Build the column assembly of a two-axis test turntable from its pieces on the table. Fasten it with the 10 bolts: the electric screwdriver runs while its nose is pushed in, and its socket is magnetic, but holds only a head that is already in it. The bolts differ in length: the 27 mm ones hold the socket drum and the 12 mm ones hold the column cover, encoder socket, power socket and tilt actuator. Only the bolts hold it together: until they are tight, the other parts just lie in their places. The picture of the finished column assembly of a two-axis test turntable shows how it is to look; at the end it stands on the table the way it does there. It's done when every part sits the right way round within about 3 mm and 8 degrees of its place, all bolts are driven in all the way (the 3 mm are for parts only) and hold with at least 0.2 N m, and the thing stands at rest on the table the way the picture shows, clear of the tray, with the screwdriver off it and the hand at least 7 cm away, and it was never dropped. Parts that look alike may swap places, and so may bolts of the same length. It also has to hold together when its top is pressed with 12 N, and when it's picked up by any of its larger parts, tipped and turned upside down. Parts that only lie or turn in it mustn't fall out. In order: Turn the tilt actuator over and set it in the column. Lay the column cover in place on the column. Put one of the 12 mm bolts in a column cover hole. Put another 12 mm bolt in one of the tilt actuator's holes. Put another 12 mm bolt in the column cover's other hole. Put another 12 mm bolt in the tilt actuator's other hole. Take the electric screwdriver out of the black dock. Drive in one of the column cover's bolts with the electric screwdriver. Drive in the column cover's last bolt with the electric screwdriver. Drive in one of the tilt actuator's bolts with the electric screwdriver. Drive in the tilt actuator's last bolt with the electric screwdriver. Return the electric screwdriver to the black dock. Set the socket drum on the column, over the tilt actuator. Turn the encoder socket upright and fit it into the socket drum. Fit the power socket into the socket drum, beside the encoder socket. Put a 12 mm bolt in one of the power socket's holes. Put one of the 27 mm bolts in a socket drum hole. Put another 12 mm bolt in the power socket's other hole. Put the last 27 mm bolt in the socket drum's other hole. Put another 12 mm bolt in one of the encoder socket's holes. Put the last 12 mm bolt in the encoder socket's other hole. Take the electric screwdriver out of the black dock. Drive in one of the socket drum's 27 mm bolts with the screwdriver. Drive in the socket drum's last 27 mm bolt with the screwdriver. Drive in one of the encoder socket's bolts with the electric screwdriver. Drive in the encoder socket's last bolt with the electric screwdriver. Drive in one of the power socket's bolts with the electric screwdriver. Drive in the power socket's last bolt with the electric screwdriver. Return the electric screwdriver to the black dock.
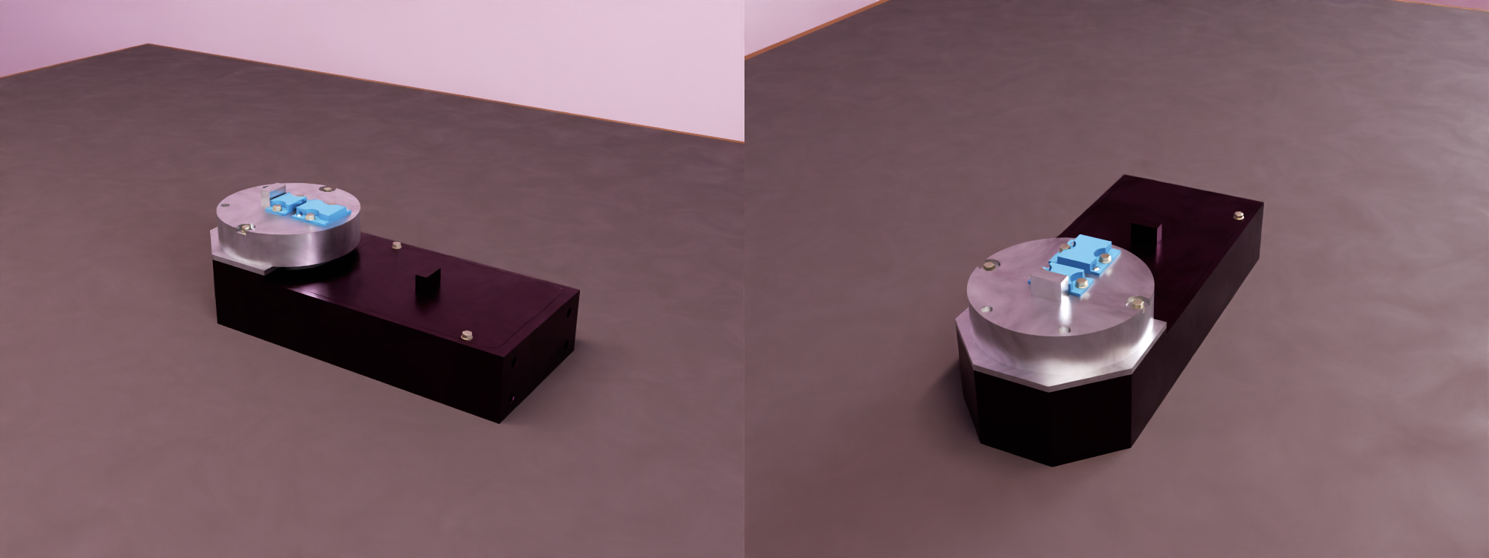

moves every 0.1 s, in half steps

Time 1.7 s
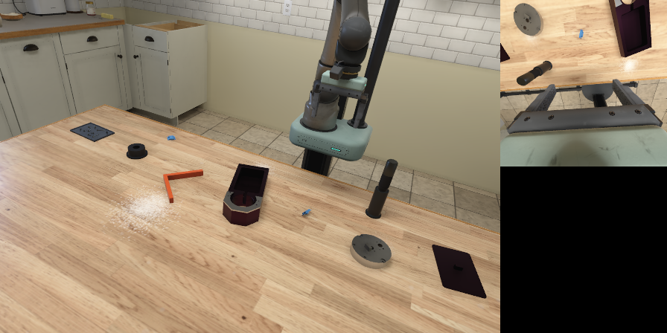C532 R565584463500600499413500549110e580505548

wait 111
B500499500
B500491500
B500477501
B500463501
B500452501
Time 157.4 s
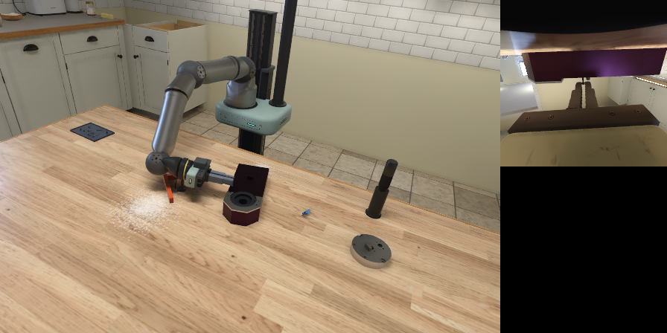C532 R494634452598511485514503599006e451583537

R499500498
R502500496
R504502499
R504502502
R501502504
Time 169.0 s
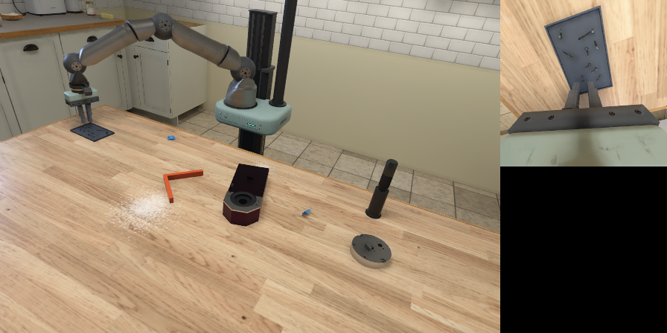C532 R340644555500600499433500426015e415555596

R492516506498488501500
R498512501
hold
R500504500
hold
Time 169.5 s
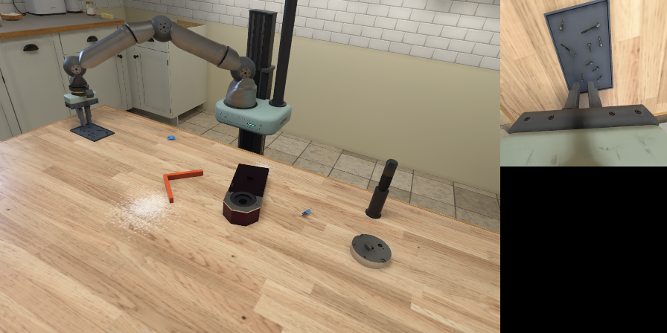C532 R339647555500600499437499422015e414557597

hold
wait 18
R500500500500500500496
R502502499
R503506500
R503508500
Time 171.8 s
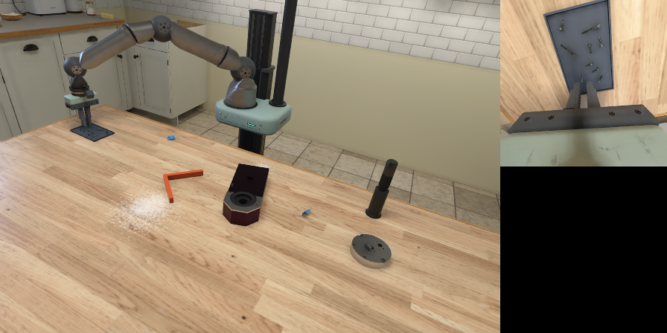C532 R339647555500600499437499422011e414557597

R503510500
R500512500
R500510500
R500508500
hold
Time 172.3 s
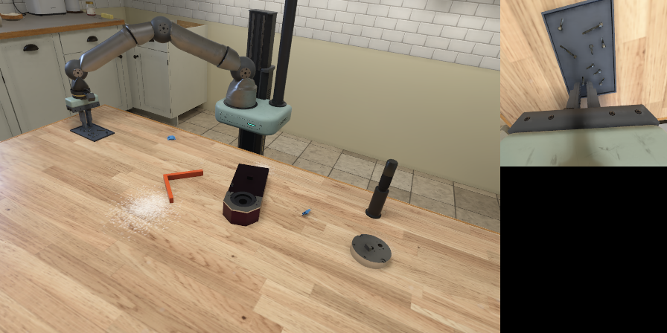C532 R339650555500600499437499422011e414558596

R500504500
hold
hold
hold
hold
R500504500500500500489
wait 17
R499502498
R500498497
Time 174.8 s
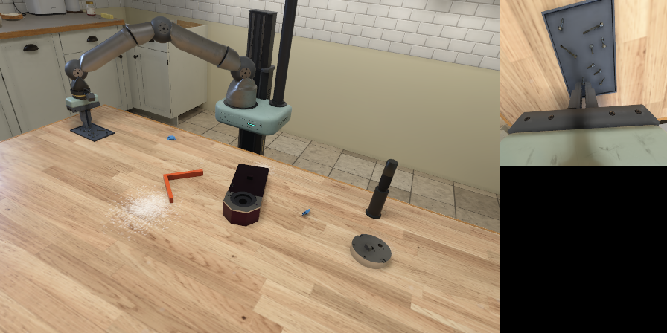C532 R339650555500600499437499422006e414558596

R500490497
R500480500
R500474500
R503470498503500500500
R516472488504496502500
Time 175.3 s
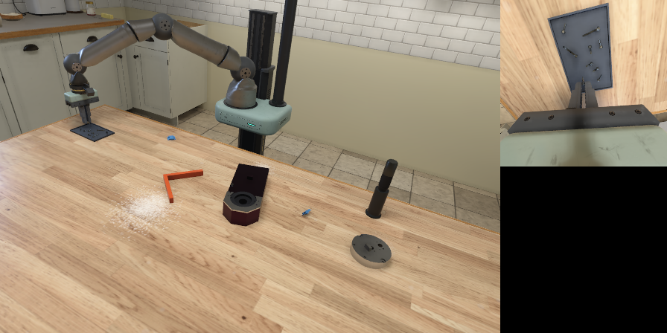C532 R340643555499600500438499422006e415555596

R534478478505494506500
R550484466507490510500
R560490457508486511500
R567494449508484514500
R573494444509484516500
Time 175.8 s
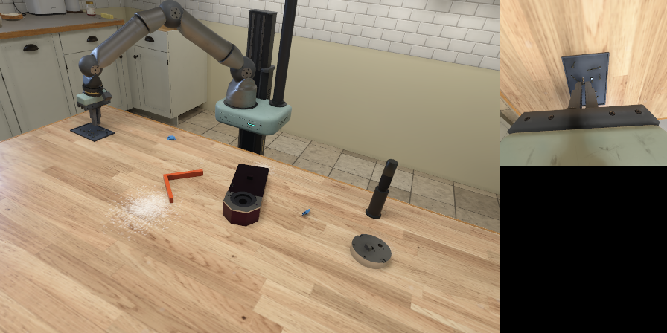C532 R356640543487599506448498415006e425542590

R576492448510484517500
R576494452509484516500
R579492453509484516500
R580494447507484517500
R581494444507486517500
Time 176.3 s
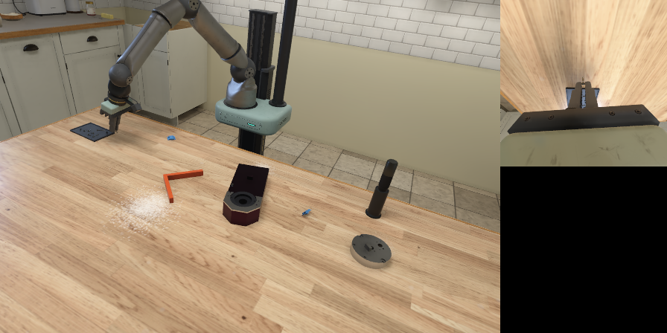C532 R378638528470595510462498408006e442531579

R578496444507486517500
R575496443506484518500
R575492446506484518500
R576492448506484518500e554490469
R576494448505484516500
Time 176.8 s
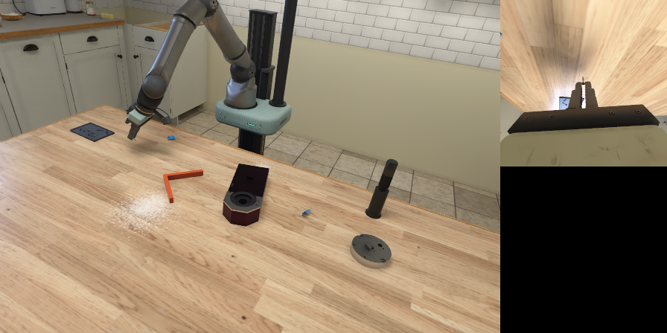C532 R400636513453588509476498403006e458527568

R576496445503484518500
R577496442503484518500
R577494442503484518500
R577494442501484519500
R578494441501484519500
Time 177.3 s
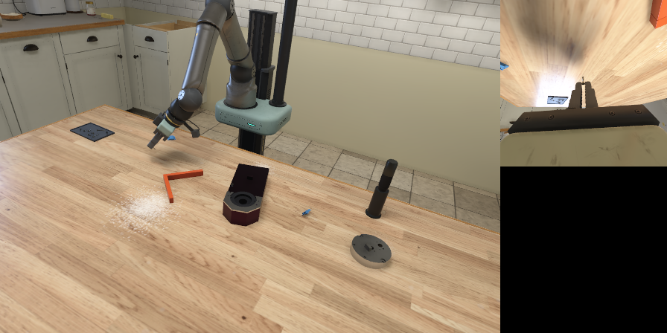C532 R422634496437578503492497400006e474527558

R578496444501484519500
R579494445500484520500
R580494447498484518500
R578492444498484518500
R573488440498484518500
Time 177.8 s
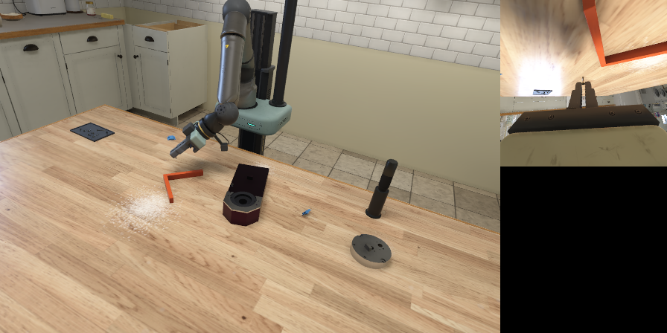C532 R445632480425565492508497400006e489531550

R574490439497484520500
R576490438497484520500
R580492440496484518500
R582492443496484518500
R581494444496482518500
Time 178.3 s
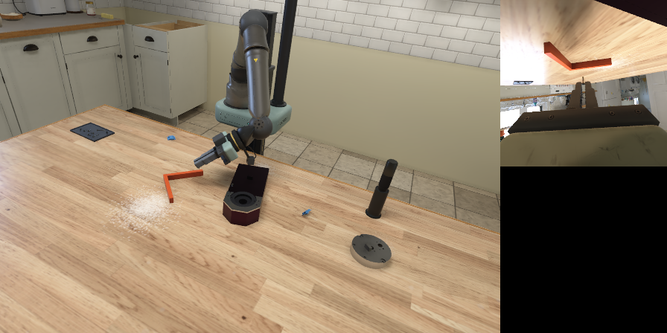C532 R467629464417551477524497403006e504540543

R578496444496482518500
R577494442493484517500
R578492441493484517500e545544480
R581492441493484517500
R581494441491484519500
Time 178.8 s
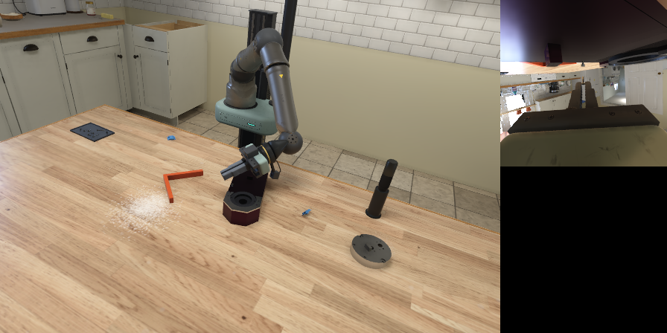C532 R490628448414534462540497408006e517551537

R581492441490482517500
R580490440492482516500
R571494448493486515500
R558502461494488512500
R538506475493492507500
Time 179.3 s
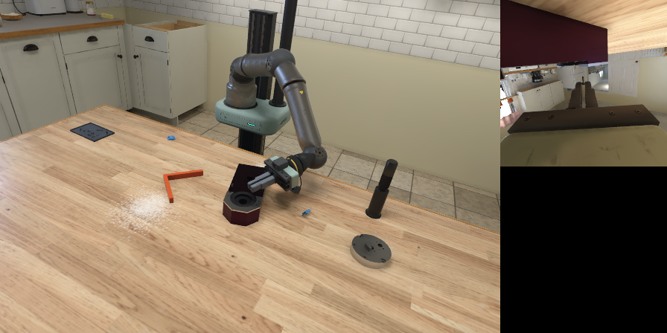C532 R509627434416520449552497415006e530566534

R522512486495494504500
R510516493
R502514499
R500512500
R500508500
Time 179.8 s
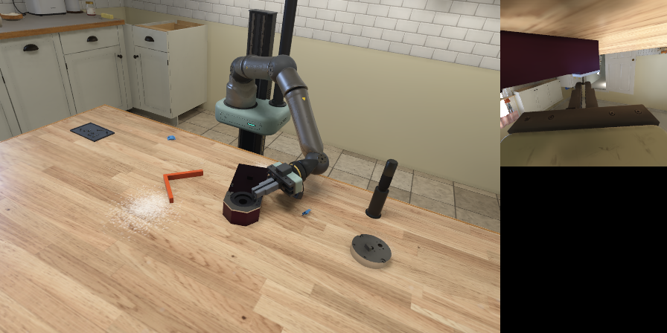C532 R511630433417518447553496416006e532571533

hold
hold
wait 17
R502502499
R502506499
R502508499
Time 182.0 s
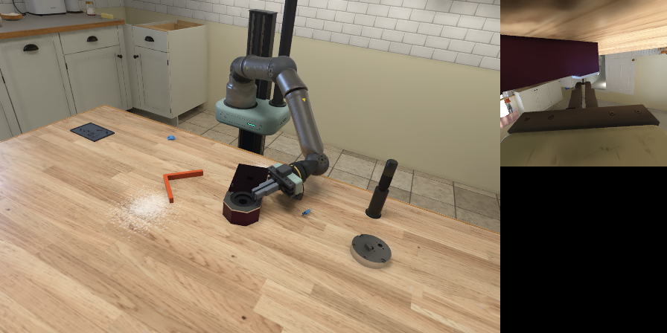C532 R512631433417518447553496416006e532572533

R500506500
R501504502
R504504502
R501502502
R497502502
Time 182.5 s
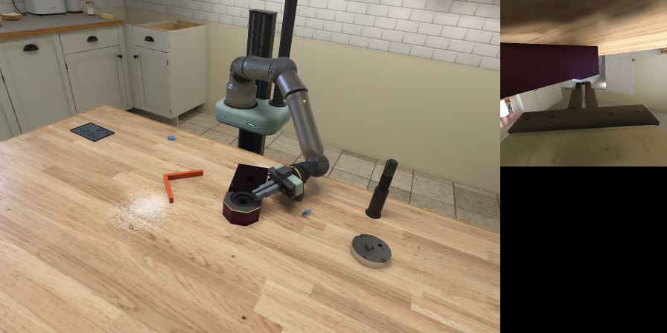C532 R512632433417518447553496416006e532573533

R496502501
R496502498
R499502496
R501502494
R503500498
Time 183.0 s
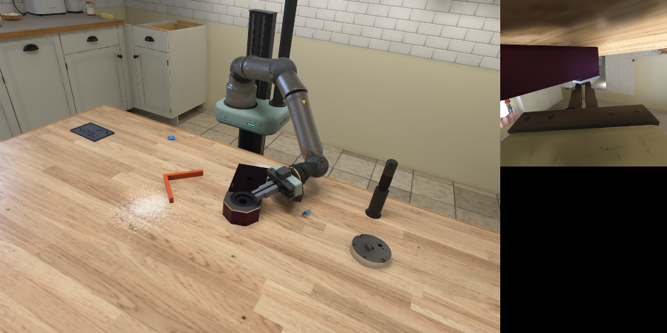C532 R511633432417518447553496415006e532573533

hold
R504500502
R502500503500500500500
R500500503
hold
